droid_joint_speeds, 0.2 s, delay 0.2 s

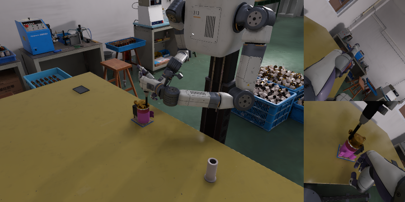R joints -36 14 -26 134 -33 -72 52, 272 -166 92, 1 0 -100, 94 -35 1, 4, tips 17 33 106, 18 61 107, 6 43 74, -10 40 66, -21 39 59. L joints 12 7 -41 93 106 -51 4, 351 -170 289, -64 -76 10, -76 64 -8, 0, tips 67 -94 80, 22 -47 82, 5 -44 80, -11 -39 76, -29 -47 76. Torso joints 811. Base. Camera 1022 603 712, -58 -64 -50, -73 68 -2

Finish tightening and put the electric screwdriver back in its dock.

[0.01, -0.01, -0.01, 0.01, -0.01, -0.03, -0.02, 0.96, 0.000, 0.000, 0.000, 0.000, 0.000, 0.000, 0.000, 0.000, 0.000, 0.000, 0.000, 0.000, 0.000, 0.000, 0.000, 0.00, 0.02, 0.02, 0.11, -0.05, 0.00, 0.12, 1.00, 0.000, 0.000, 0.000, 0.000, 0.000, 0.000, 0.000, 0.000, 0.000, 0.000, 0.000, 0.000, 0.000, 0.000, 0.000, -0.004, 0.000, 0.000, 0.00]
